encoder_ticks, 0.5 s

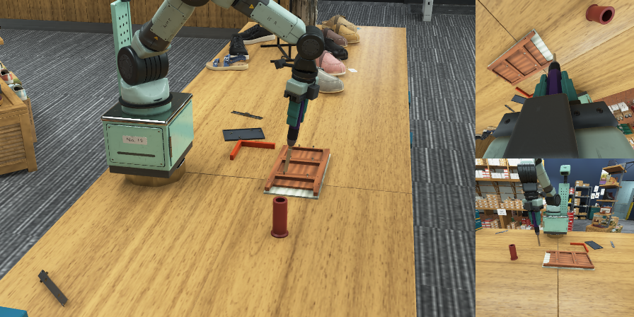R joints 36 39 38 95 -22 64 31, 468 -106 268, -16 6 -99, -38 -93 0, 27. Camera 688 -1697 901, -21 88 -43, 97 23 -1
2460,2497,2482,3128,1792,2776,2404,27

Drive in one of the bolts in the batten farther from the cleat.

2315,2588,2516,3068,1742,2836,2383,0
